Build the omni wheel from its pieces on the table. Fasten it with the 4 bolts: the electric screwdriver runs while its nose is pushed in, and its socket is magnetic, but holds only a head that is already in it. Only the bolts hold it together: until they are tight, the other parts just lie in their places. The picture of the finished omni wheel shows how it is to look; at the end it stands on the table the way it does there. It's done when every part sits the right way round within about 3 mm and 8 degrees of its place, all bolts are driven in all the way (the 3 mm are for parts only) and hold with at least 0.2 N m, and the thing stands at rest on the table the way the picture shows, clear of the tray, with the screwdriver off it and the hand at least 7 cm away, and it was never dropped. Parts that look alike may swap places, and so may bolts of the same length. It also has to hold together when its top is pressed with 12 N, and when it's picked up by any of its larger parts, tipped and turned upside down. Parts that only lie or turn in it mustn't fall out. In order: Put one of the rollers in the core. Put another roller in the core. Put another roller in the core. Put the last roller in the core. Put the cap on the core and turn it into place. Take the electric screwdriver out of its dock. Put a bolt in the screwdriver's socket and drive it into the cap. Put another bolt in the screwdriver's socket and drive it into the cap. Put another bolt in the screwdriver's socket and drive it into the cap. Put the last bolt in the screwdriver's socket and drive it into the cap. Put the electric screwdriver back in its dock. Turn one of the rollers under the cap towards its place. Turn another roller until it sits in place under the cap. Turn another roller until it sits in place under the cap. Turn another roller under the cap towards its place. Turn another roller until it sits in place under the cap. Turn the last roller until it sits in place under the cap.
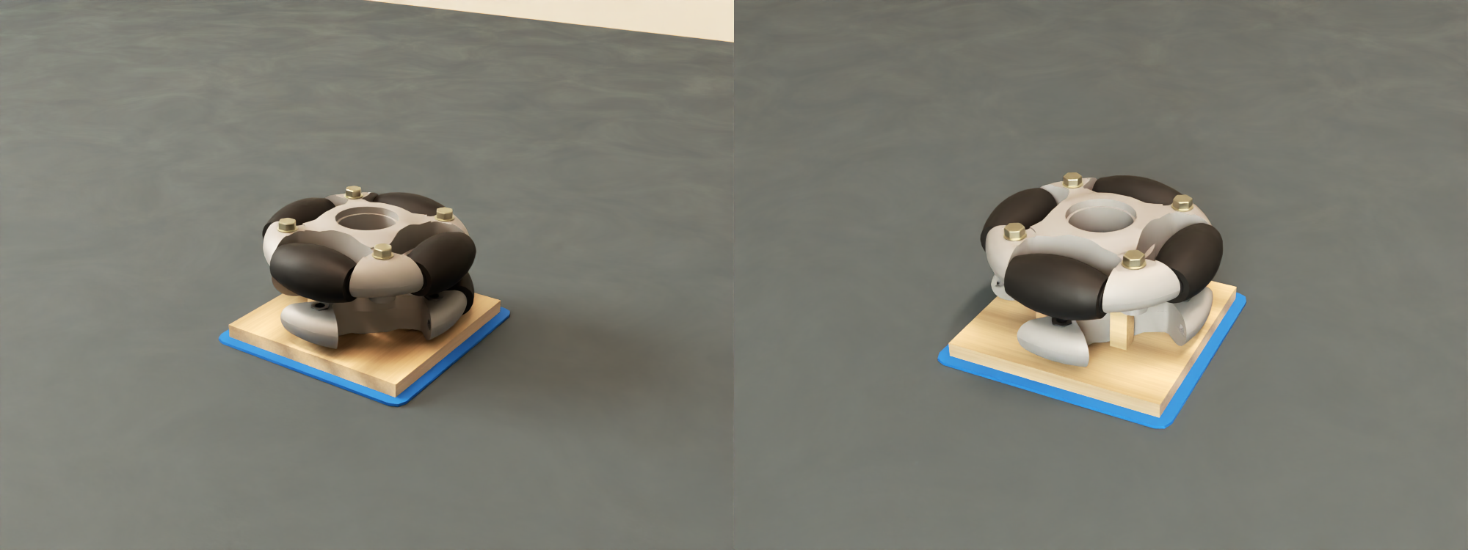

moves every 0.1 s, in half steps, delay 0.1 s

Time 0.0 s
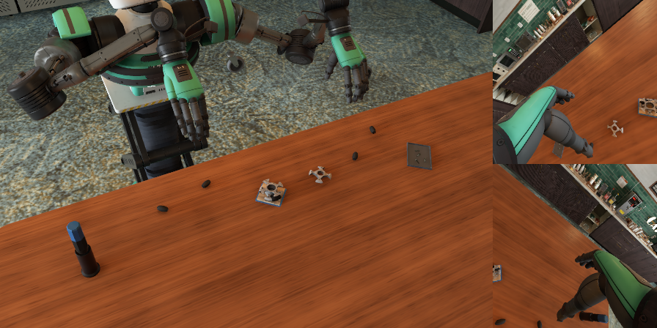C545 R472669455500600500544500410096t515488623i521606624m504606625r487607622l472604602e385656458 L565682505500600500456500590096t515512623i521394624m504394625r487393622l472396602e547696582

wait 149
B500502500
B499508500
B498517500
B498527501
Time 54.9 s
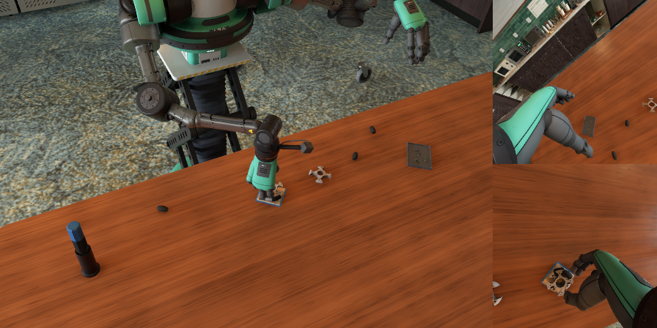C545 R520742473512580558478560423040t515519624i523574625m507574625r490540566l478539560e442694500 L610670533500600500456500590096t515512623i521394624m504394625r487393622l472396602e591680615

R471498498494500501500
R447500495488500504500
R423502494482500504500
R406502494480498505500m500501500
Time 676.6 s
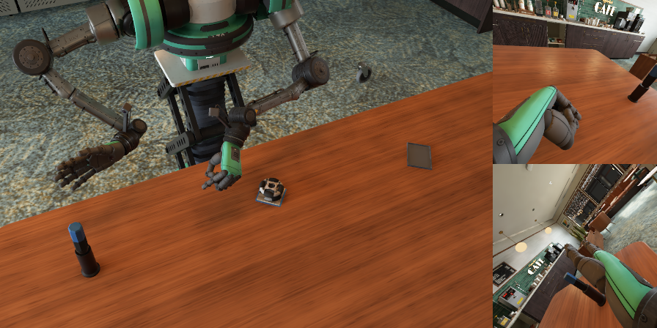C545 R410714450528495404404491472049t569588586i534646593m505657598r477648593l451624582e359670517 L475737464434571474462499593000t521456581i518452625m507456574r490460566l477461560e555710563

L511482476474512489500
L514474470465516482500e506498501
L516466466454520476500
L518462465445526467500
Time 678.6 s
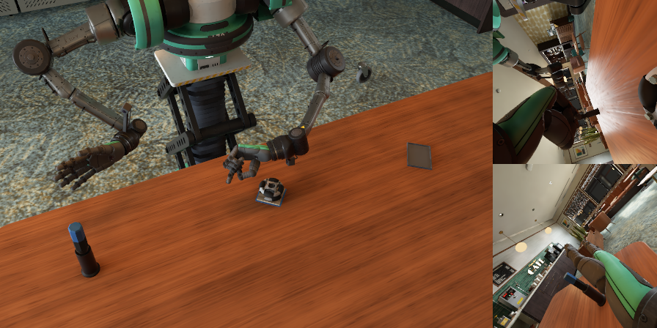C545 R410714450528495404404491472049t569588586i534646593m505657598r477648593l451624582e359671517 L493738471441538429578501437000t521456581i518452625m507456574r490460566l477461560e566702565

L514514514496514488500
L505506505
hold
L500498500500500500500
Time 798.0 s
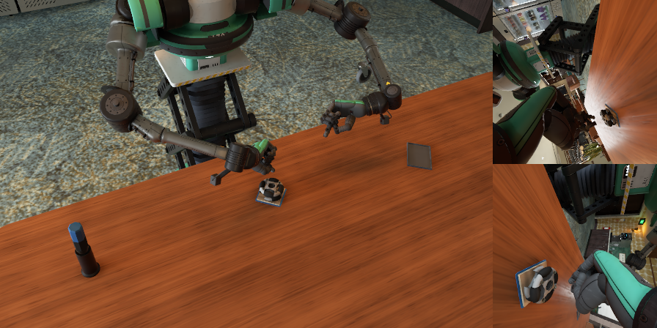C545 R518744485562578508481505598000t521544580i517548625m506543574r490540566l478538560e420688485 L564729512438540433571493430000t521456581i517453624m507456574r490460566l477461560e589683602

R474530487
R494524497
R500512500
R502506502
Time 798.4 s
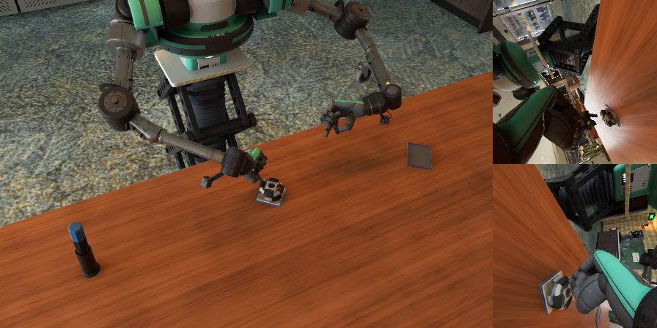C545 R513749483555583506481505598000t521544580i517548625m506543574r490540566l478538560e420688485 L564729512438540433571493430000t521456581i517453624m507456574r490460566l477461560e589683602

R502506500500500502500
R502508500
R502510500
R502508500
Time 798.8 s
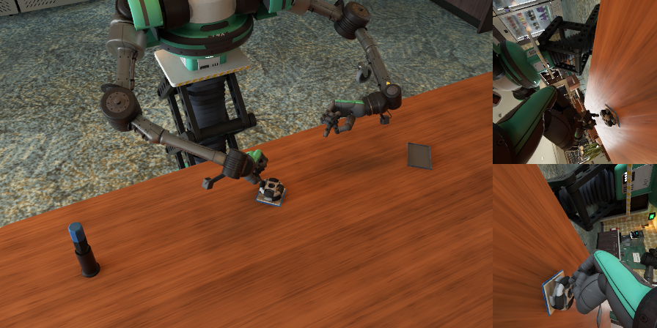C545 R513751483554584507481505598000t521544580i517548625m506543574r490540566l478538560e421689486 L564729512438540433571493430000t521456581i517453624m507456574r490460566l477461560e589683602

hold
hold
Ri500499500
hold
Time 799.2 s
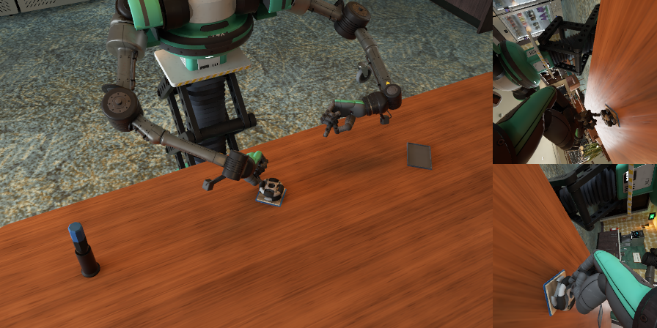C545 R514751483554584507481505598000t521544580i517548625m506543574r490540566l478538560e422689486 L564729512438540433571493430000t521456581i517453624m507456574r490460566l477461560e589683602

hold
R502500500
R504498497
hold
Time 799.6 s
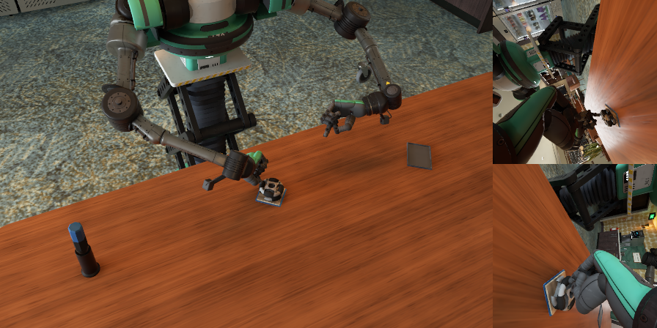C545 R514751482554584507481505598000t521544580i517548625m506543574r490540566l478538560e422689486 L564729512438540433571493430000t521456581i517453624m507456574r490460566l477461560e589683602

R504500499i500499500
R504500499
R504500499
R504500499i499500500
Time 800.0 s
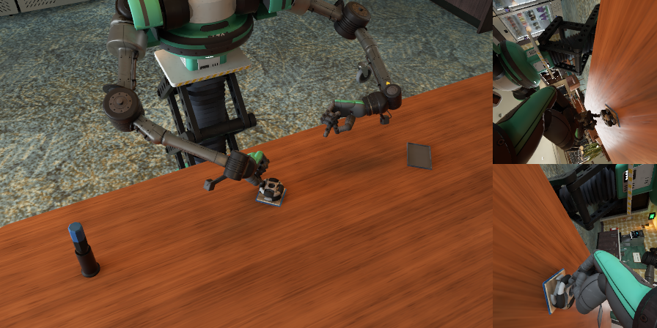C545 R515751482554584507481505598000t521544580i518547624m506543574r490540566l478538560e423689486 L564729512438540433571493430000t521456581i517453624m507456574r490460566l477461560e589683602

R506500499
hold
Ri500501500
R500498500
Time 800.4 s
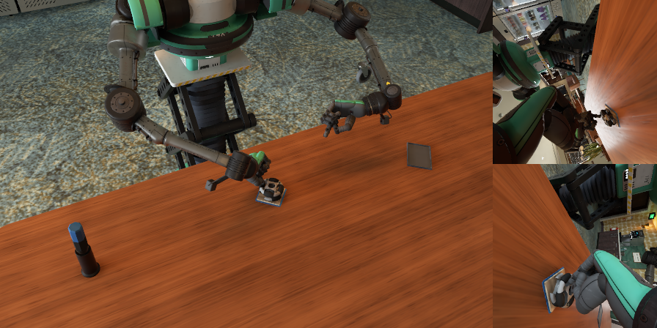C545 R515751482554584507481505598000t521544580i517547624m506543574r490540566l478538560e424689486 L564729512438540433571493430000t521456581i517453624m507456574r490460566l477461560e589683602

R500496500
R502494500i500502501
R502492500i500502501
R502490500
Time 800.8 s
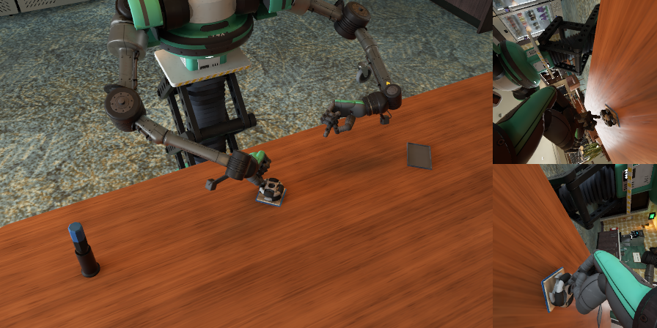C545 R516750482554584507481505598000t521544580i518547624m506543574r490540566l478538560e424689485 L564729512438540433571493430000t521456581i517453624m507456574r490460566l477461560e589683602

R500488500
R501488494
R504490487
R509496477
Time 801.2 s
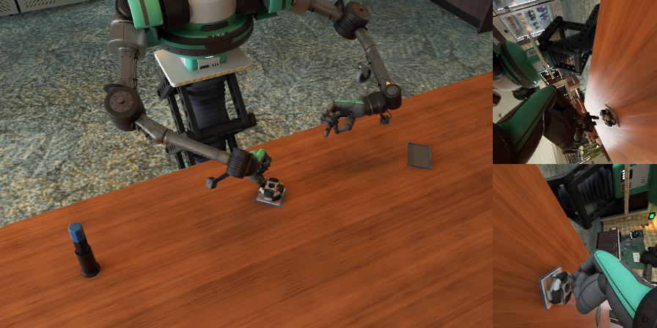C545 R516748481554584507481505598000t521544580i518547624m506543574r490540566l478538560e424688485 L564729512438540433571493430000t521456581i517453624m507456574r490460566l477461560e589683602

R514500470
R516502468
R512502472
R506504483
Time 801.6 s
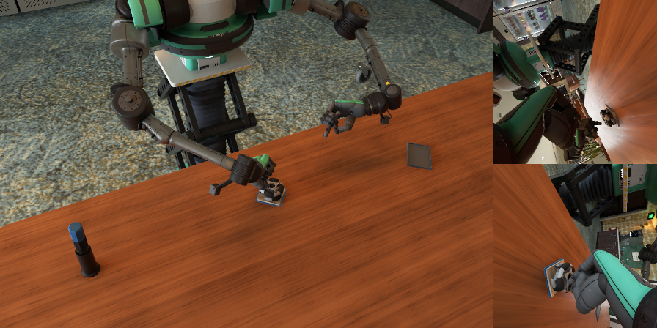C545 R519748474554584507481504598000t521544580i518547624m506543574r490540566l478538560e431687485 L564729512438540433571493430000t521456581i517453624m507456574r490460566l477461560e589683602

hold
R500504498
R500506500
R500510500
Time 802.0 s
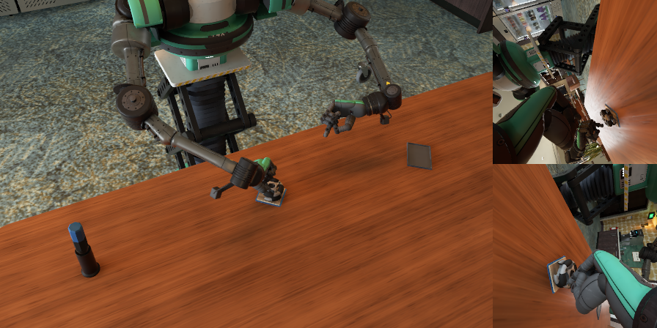C545 R519749473554584507481505598000t521544580i518547624m506543574r490540566l478538560e432687485 L564729512438540433571493430000t521456581i517453624m507456574r490460566l477461560e589683602

R500510500
R498508500
hold
hold
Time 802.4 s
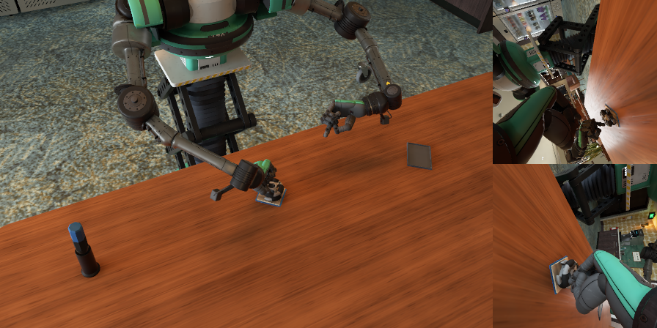C545 R519751474554584507481505598000t521544580i518547624m506543574r490540566l478538560e432688486 L564729512438540433571493430000t521456581i517453624m507456574r490460566l477461560e589683602

Ri499501500
hold
hold
R500500498
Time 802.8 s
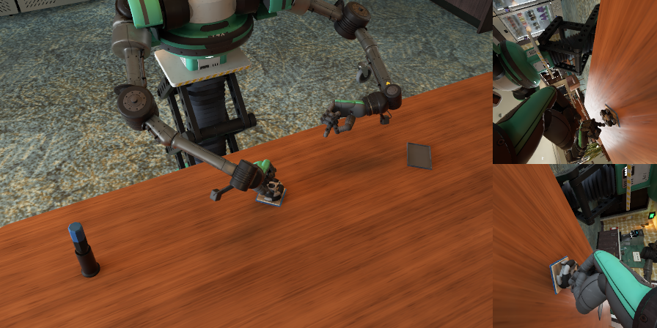C545 R519751473554584507481505598000t521544580i518546624m506543574r490540566l478538560e432688486 L564729512438540433571493430000t521456581i517453624m507456574r490460566l477461560e589683602

Ri500502501
R502498498
R502498498
R500500498i499502501
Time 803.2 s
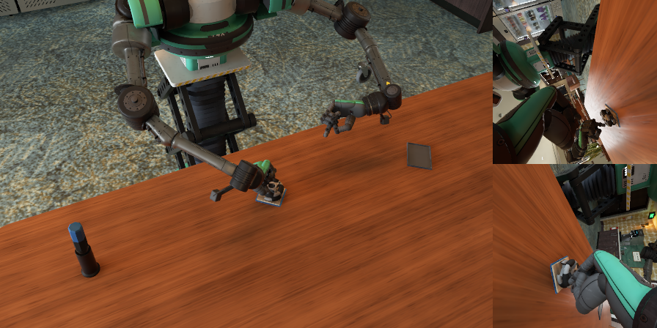C545 R519751473554584507481505598000t521544580i518547624m506543574r490540566l478538560e433687486 L564729512438540433571493430000t521456581i517453624m507456574r490460566l477461560e589683602

Ri500501500
R498498498
R498496498
R500492500i499502501
